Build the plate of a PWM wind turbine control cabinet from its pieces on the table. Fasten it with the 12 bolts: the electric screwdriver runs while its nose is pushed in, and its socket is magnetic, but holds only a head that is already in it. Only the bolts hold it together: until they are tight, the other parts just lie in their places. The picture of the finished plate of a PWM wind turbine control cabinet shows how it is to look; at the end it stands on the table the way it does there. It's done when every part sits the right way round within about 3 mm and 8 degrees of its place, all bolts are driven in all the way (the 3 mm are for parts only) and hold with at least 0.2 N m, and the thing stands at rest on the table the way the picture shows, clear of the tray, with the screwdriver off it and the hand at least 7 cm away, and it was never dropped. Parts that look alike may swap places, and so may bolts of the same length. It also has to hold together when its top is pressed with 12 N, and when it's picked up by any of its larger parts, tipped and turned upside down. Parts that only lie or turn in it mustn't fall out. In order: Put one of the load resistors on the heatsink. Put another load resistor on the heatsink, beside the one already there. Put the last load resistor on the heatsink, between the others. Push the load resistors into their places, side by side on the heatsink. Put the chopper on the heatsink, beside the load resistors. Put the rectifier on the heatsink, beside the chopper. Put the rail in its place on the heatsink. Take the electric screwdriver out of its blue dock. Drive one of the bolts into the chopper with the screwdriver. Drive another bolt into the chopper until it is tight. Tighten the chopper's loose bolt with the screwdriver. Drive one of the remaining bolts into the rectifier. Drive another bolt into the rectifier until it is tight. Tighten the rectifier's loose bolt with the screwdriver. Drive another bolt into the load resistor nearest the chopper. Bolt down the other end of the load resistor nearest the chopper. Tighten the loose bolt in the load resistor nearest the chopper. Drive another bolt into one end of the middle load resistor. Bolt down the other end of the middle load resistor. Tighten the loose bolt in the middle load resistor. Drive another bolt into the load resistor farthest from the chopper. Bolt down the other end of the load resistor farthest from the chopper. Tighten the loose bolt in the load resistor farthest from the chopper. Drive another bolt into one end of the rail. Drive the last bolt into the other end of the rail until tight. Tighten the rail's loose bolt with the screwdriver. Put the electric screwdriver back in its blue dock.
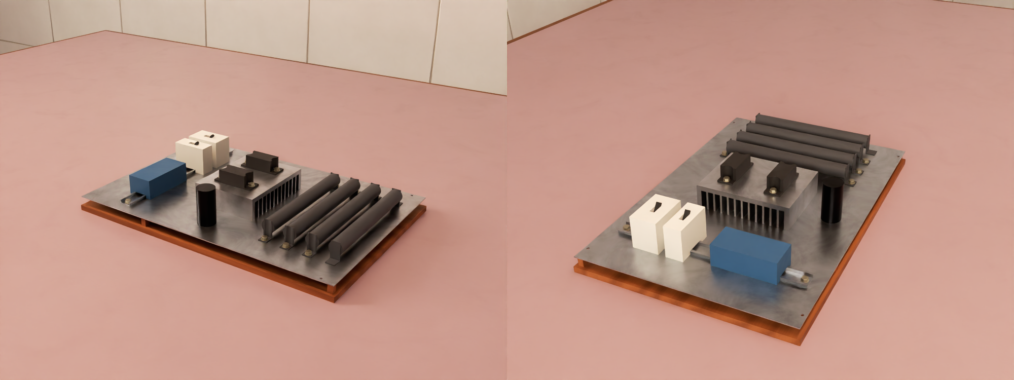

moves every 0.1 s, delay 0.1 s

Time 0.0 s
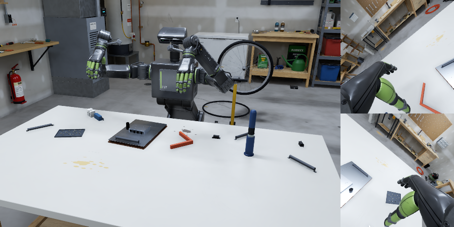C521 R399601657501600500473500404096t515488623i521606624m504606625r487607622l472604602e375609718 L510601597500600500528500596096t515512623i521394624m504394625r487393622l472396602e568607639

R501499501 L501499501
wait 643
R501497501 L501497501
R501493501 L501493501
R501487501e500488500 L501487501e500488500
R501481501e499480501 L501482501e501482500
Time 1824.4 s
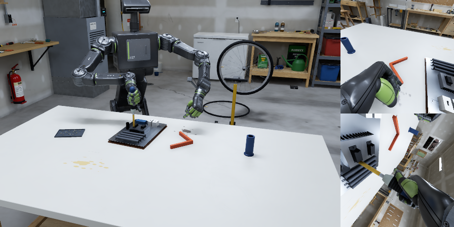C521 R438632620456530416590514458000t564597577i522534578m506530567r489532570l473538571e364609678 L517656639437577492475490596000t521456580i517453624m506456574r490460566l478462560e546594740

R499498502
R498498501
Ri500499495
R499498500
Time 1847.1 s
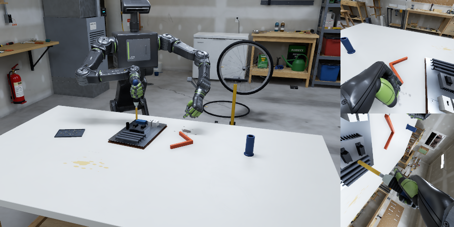C521 R443623625450530419586514452000t564597577i521533578m506530567r489532569l473538571e372608676 L517656639437577492475490596000t521456580i517453624m506456574r490460566l478462560e546594740

R504499505
hold
hold
hold
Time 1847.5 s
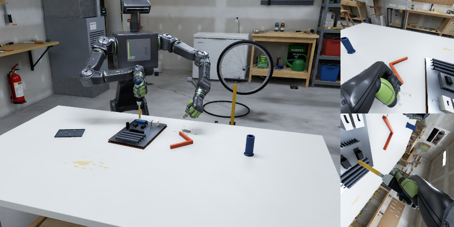C521 R445623627447530421585514449000t564597577i521533578m506530567r489532569l473538571e376609676 L517656639437577492475490596000t521456580i517453624m506456574r490460566l478462560e546594740

hold
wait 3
B499498498
B497490488
B493476473
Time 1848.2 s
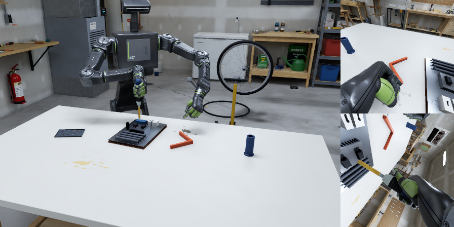C521 R444623627447530421584514448000t564597577i521533578m506530567r489532569l473538571e376609676 L516656639437577492475489596000t521456580i517453624m506456574r490460566l478462560e546594740

B488463458
B484453447
B482447440
B481445438
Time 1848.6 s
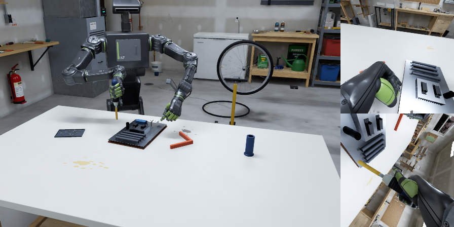C521 R405624626436530429577514437000t564597577i521533578m506530567r489532569l473538571e348609682 L478656627436577501489489599000t521456580i517453624m506456574r490460566l478462560e526593726

B481447440
B483453446
B487462457
B492474470
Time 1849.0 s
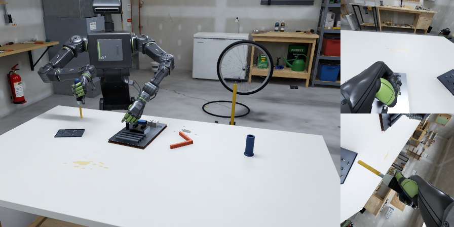C521 R356624632425530441565513425000t564597577i521533578m506530567r489532569l473538571e310609697 L428655621438577512506490599000t521456580i517453624m506456574r490460566l478462560e491594710

B496488486
hold
hold
hold
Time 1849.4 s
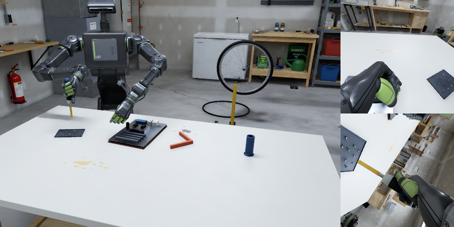C521 R347624635423530443562514423000t564597577i521533578m506530567r489532569l473538571e299609704 L418656621438577514509489599000t521456580i517453624m506456574r490460566l478462560e480594706

hold
hold
hold
hold
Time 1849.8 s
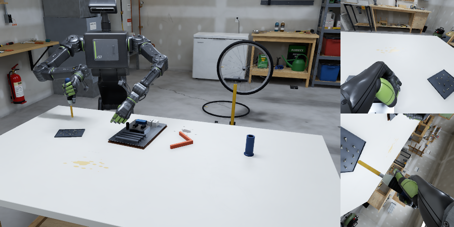C521 R346624635423530444562514423000t564597577i521533578m506530567r489532569l473538571e298609704 L418656621438577514509490599000t521456580i517453624m506456574r490460566l478462560e480594706

hold
hold
hold
hold
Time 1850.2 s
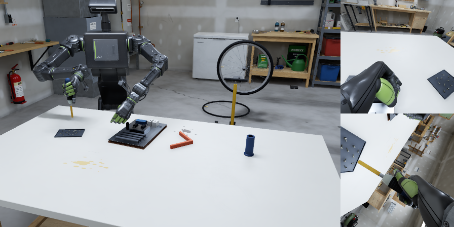C521 R347624635423530444562514423000t564597577i521533578m506530567r489532569l473538571e298609704 L418656621438577514509490599000t521456580i517453624m506456574r490460566l478462560e480594706

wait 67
R500499501
R501503495500498500500
R503509488500495500500
R505514481500492499500
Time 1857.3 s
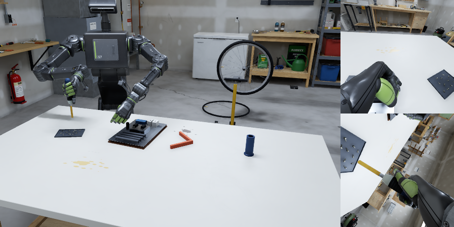C521 R347624634424530443563514423000t564597577i521533577m506530567r489532569l473538571e298609704 L418656621438577514509490599000t521456580i517453624m506456574r490460566l478462560e480594706

R506518476500491499500
R507519475500491500500
R507518478500491500500
R505516483500492499500
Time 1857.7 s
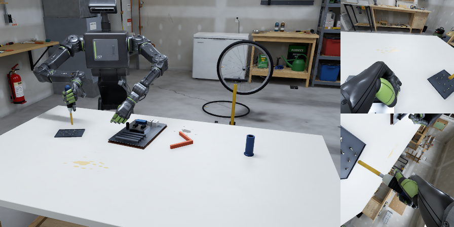C521 R350632623431530434571514431000t564597577i521533577m506530567r489532569l473538571e299610704 L418656621438577514509490599000t521456580i517453624m506456574r490460566l478462560e480594706

R503513489500494499500
R502507495
R501502499
hold
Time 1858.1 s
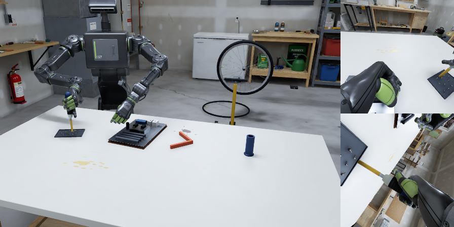C521 R351638617436530429576514437000t564597577i521533577m506530566r489532569l473538571e300612704 L418656621438577514509490599000t521456580i517453624m506456574r490460566l478462560e480594706

hold
hold
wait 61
R500501501
R500505501
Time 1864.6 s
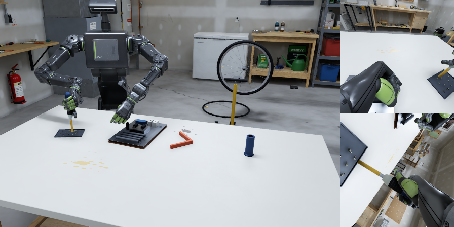C521 R352639617436530429577514437000t564597577i521533577m506530566r489532569l473538571e300612704 L418656621438577514509490599000t521456580i517453624m506456574r490460566l478462560e480594706

R500506501500500499500
R500505501
R500504502
R500502502
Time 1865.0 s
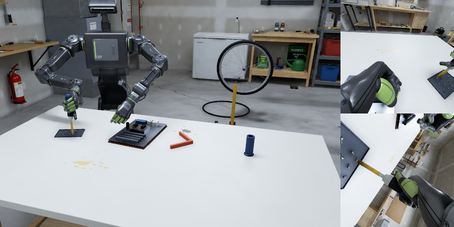C521 R352641617437530429577513437000t564597577i521533577m506530566r489532569l473538571e300613705 L418656621438577514509490599000t521456580i517453624m506456574r490460566l478462560e480594706

R500501502
R500500501
R500500501
hold
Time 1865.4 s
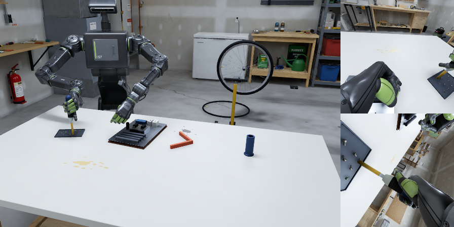C521 R352643617437530429577513437000t564597577i521533577m506530566r489532569l473538571e300614705 L418656621438577514509490599000t521456580i517453624m506456574r490460566l478462560e480594706

R502499502500503500500
R504499502500508500500e516501493
R507499502500513499500
R509499502500516499500m500502495
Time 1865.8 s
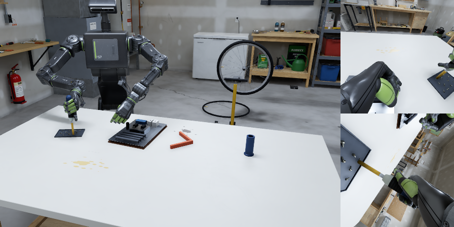C521 R352643617433530432573513433000t564597577i521533577m506530566r489532569l473538571e303614704 L418656621438577514509490599000t521456580i517453624m506456574r490460566l478462560e480594706

R511499503500517500500
R511498503500518500500
R509499503500515500500
R506499503500510500500
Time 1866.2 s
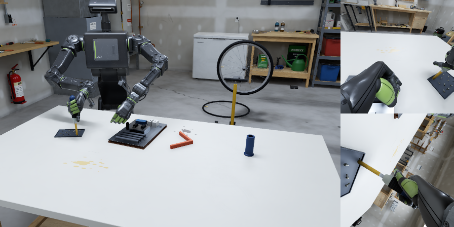C521 R356643619418530451555513417000t564597577i521533577m506530566r489531569l473538570e318616701 L419656621438577514509490599000t521456580i517453624m506456574r490460566l478462560e480594706

R503499502500505500500
hold
hold
hold
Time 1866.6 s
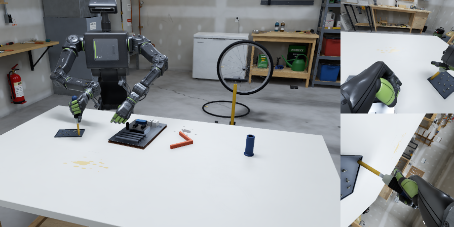C521 R358643620414530459546513412000t564597577i521533577m506530566r489531569l473538570e325616700 L419656621438577514509490599000t521456580i517453624m506456574r490460566l478462560e480594706

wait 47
R500498501
R501498500500499500500
R502498499
R501498499
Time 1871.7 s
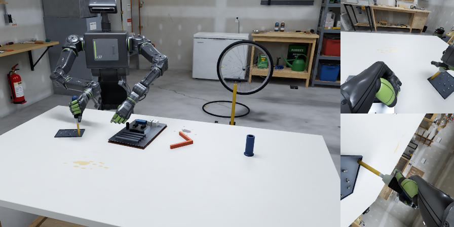C521 R358643619414530459547513413000t564597577i521533577m506530566r489531569l473538570e325616700 L419656621438577514509490599000t521456580i517453624m506456574r490460566l478462560e480594706

R501498499
hold
R500497500
hold
